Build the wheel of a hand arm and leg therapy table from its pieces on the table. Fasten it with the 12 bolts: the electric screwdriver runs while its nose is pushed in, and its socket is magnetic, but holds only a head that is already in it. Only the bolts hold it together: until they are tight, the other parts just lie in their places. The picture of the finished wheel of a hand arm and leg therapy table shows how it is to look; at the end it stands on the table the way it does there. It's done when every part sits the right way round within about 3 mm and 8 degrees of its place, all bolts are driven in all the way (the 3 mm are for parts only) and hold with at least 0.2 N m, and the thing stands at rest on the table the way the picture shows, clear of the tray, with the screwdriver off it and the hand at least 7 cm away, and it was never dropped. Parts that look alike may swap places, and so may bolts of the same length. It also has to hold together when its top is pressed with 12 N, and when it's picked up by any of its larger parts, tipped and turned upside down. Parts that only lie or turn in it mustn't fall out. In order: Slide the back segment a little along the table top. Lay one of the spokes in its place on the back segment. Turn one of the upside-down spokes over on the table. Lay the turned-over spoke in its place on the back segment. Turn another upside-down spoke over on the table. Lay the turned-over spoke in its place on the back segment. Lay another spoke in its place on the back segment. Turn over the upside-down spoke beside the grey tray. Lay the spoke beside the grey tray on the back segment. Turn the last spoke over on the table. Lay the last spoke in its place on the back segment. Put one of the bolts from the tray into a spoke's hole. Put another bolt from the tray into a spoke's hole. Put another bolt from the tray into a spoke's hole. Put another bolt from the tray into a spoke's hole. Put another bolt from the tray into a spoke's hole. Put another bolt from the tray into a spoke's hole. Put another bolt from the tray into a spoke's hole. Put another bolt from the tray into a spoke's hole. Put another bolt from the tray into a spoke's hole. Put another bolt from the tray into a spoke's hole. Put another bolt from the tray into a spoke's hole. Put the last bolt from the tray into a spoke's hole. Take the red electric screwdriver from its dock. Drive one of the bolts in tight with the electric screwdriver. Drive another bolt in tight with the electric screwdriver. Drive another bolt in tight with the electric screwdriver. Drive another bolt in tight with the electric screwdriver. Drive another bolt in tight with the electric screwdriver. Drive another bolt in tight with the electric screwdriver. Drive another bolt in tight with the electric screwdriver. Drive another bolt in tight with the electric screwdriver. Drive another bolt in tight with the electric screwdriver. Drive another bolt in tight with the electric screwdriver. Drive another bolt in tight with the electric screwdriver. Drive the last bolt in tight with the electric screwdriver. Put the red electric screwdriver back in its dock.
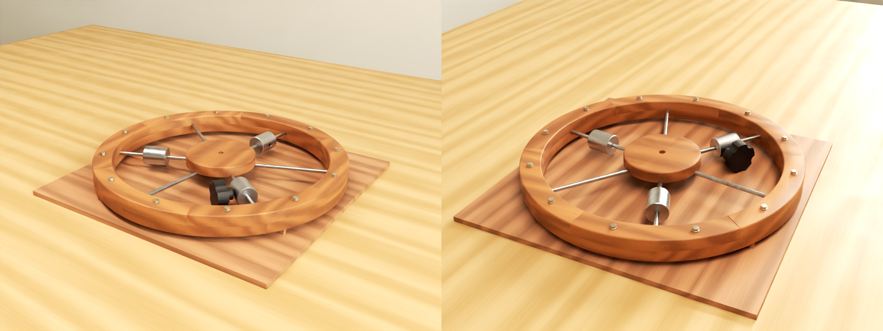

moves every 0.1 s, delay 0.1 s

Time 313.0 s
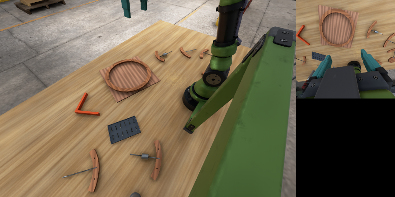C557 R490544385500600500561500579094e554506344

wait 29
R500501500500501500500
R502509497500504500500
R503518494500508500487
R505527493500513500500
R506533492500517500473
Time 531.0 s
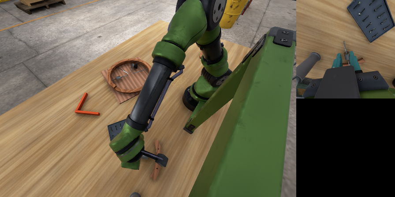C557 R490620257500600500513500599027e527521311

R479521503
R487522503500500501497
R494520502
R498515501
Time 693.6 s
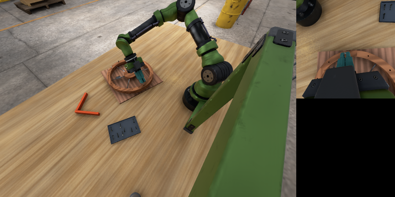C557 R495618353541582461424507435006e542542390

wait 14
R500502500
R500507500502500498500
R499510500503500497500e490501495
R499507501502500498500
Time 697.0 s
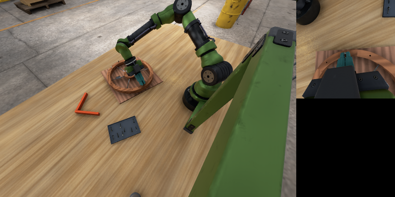C557 R495623353543582463424511436013e539543389

hold
hold
hold
hold
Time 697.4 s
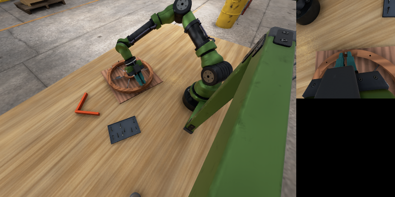C557 R495623353543582463424511436013e539543389

hold
hold
hold
hold
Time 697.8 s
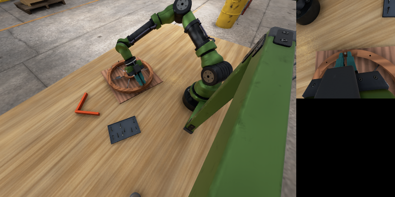C557 R495623353543582463424511436013e539543389

hold
hold
hold
hold
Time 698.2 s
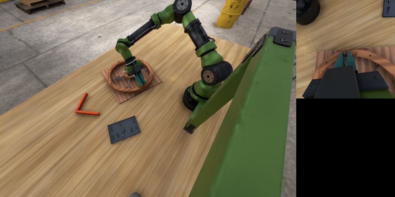C557 R495623353543582463424511436013e539543389

hold
hold
hold
hold
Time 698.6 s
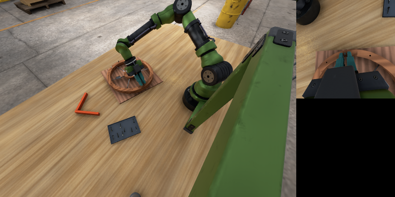C557 R495623353543582463424511436013e539543389

hold
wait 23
R500495498
R499486496501500500506
R496480490505501503500
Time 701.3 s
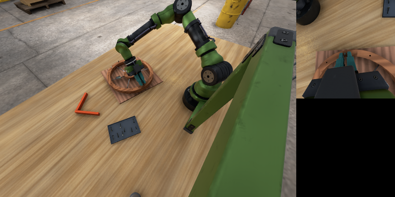C557 R495621353543582463424511436013e540541388

R491479482511503506505
R488482476514504508500
R488488473515504509508
R488493473515504509500
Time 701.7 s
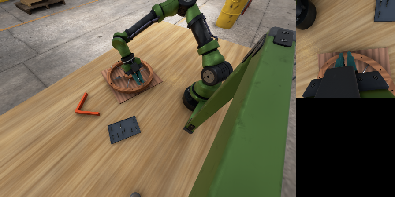C557 R491613344534591476420514441013e540531380

R488495474515504509509
R488496474516504509500
R488497474516504508500
R488498475515504509500
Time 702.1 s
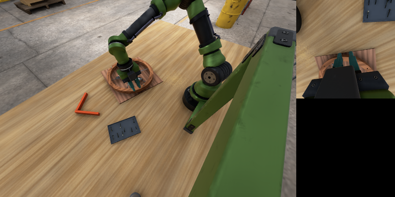C557 R485611331519598500415516451023e536523367

R489499475515504509500e488492472
R489499476515504509500
R489498476515504509504
R490498476515504509500
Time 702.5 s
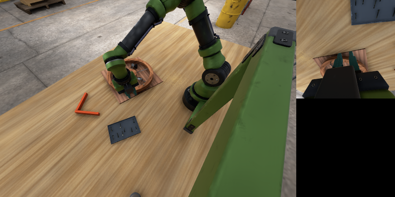C557 R480611321506597522410515459023e530520354

R491499476515505509500
R490500475516504509500
R490500474516504509504
R489502474515504509497
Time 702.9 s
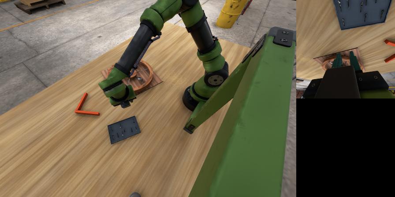C557 R477610311497591542406512467027e523522337

R489505474515504509500
R489508474515504509500
R489511473515504509507
R491516475515503508500
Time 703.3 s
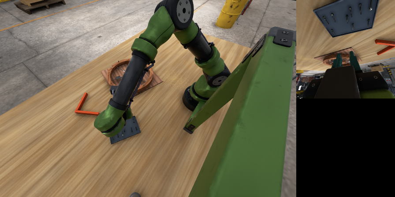C557 R471614298488576564403504477024e516530317

R493522479513503507500e487533460
R495523485509502505500
R497521491e489523490
R499513496
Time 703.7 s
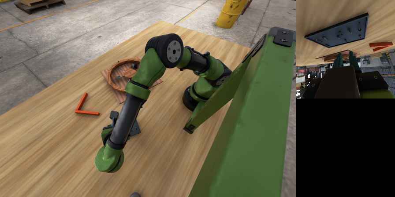C557 R469622292485565574402500480024e511543305

hold
R500501499
hold
hold
hold
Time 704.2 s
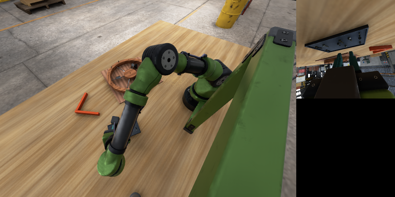C557 R469624291485566574402500480024e511544305

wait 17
R499501500500500501495
R497504500500499501500
R497506500500498500495
R498507500
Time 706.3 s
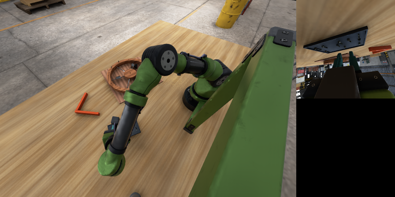C557 R468626291483566574402500478021e510545305

R499507501500500500495
R499507500500500500495
R500506499
R500505500500500500497
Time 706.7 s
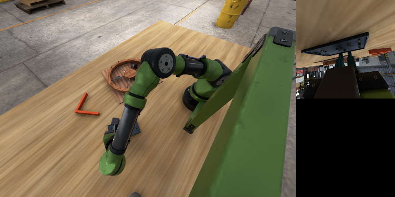C557 R468629291483565574402500478014e509547304

R500505500
R500504500
R500503500
hold
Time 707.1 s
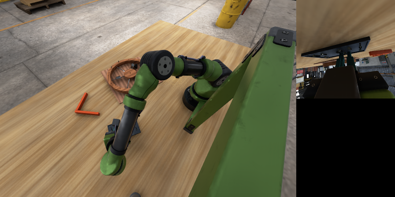C557 R468630291483565574402500478012e509548304

R500501500500500500497
R500501500500500500497
R500501500500500500497
hold
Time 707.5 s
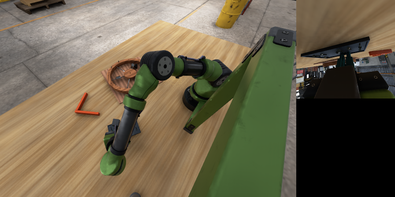C557 R468630291483565574402500478006e509548304

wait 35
R501498501
R501490502e501494506
R501481503498501498500
R502475506493502494500
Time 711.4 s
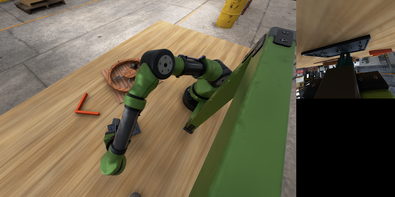C557 R468626292484566573402500479006e510545306

R505473510488504491500
R505476516486504489500
R505480519485504489500
R505484521484504490500
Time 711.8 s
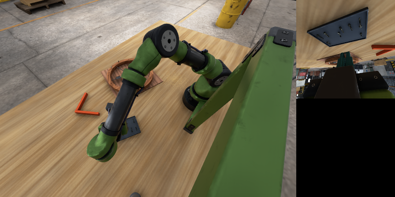C557 R470616298499581559402511483006e512535321

R506487521484504491500e506488543
R506491522484503492500
R506494523483503493500
R506496523483503493500
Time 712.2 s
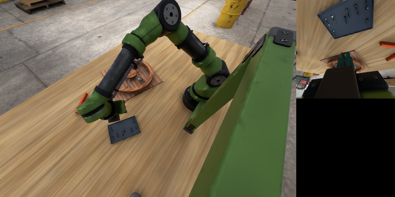C557 R473611308512592537403519484006e516530340

R506498523483503494500
R505500522483503495500
R504501522482503495500
R504501523482503496500
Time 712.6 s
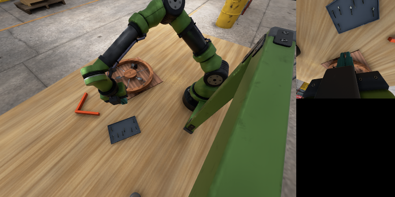C557 R475611317521597510404522482006e521530357

R504500524482503497500e517509541
R504499523482503498500
R504500523481503499500
R505500524481503500500
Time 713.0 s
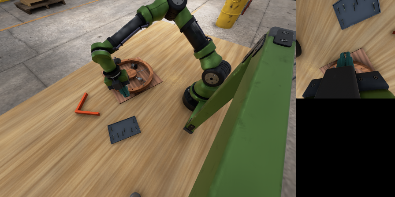C557 R476611326524596486404521481006e529534374

R505501525482503501500
R504501527482503502500
R504503528483503503500
R503510527484503503500
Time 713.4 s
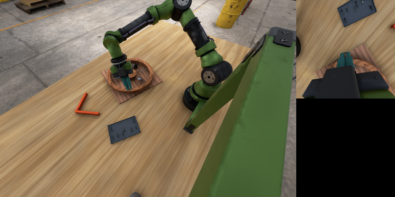C557 R478611338520589459403513480006e539542388

R503516523487502503500
R502518514493502502500e508521515
R501516506
R500509501
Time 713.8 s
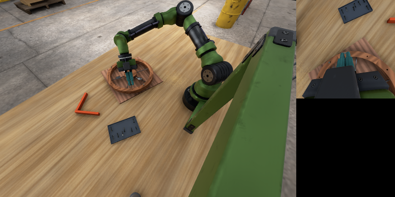C557 R479618346515582445402506482006e543550395

hold
hold
hold
hold
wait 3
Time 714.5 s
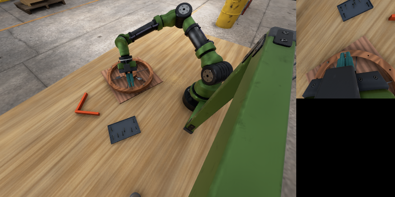C557 R479619346515582445402506482006e543550395

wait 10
R500501500
R500504500500499501500
R499508500499499503500e501501501
R499509500499500503500
hold
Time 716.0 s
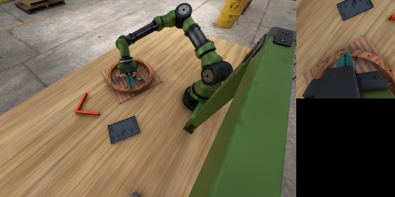C557 R479621346513582445402503481006e543551395

hold
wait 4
R500501500
hold
R500502500
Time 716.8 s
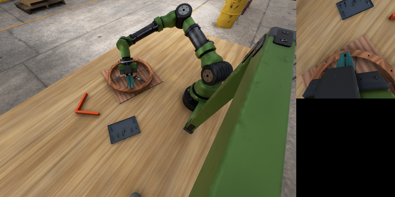C557 R479622346513582444402503481006e544551395

R500503500
hold
R500502500
R500501499500500501507
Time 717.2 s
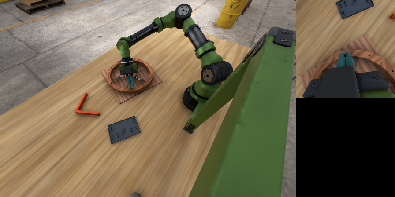C557 R479623346513582445402503481006e543552396

hold
R500500500
hold
hold
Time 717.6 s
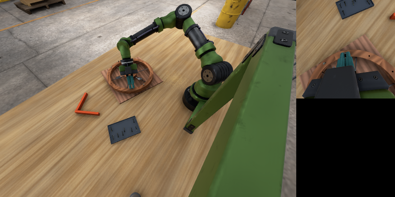C557 R479623345512582445402502481013e544552396

hold
hold
hold
hold
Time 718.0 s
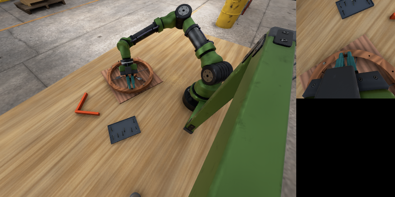C557 R479623345512582444402502481013e544552396

hold
hold
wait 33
R500494499
R501486498501500500505
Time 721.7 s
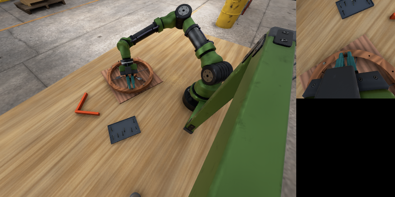C557 R479622345512582444402502481013e544551396

R501481494506500501500
R501480488512499503500
R502482482516498504500
R502487480517499504500
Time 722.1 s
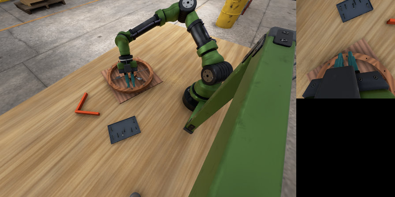C557 R480614341510590458402502481018e544540390

R502491478517499505500
R502494478517499505504
R502495479517499504500
R502497480517499504500
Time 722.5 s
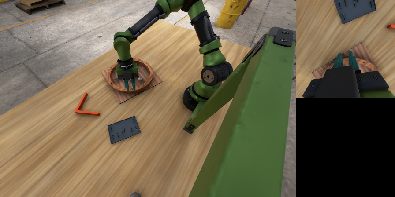C557 R481611331504598483402500479022e542527377

R502499480517499504500
R502500480517499504500
R502500481517498504500
R502499481517498504505
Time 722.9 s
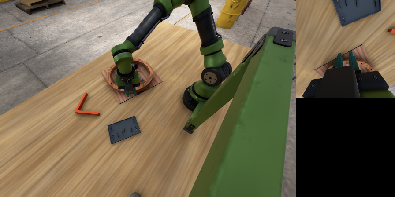C557 R481611323497600509403500477022e537519361

R502499481517499504500
R502499481517499505500
R503500481517499505500
R503501480517499504505
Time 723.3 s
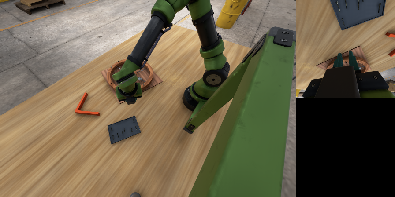C557 R483611313490592537403499475027e531517345

R502504479517499504497
R502506479517499504500
R502509479518498504500
R503511478517498505500
